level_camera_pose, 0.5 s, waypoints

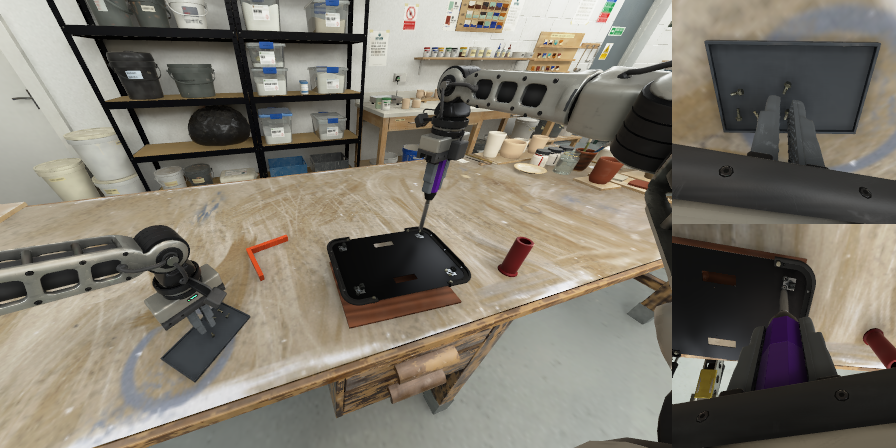R 232 244 507, -1 100 0, 82 1 58, 29. L -273 447 274, 0 100 1, -60 0 -80, 9. Base. Head -20 35. Camera 485, 0 57 82, 100 0 0
R558561377499600500582501558029 L432612319500600501440500420009 B500500500 E500500

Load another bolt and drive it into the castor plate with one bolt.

R558565377499600500582501558000 L432618318500600501441500419010
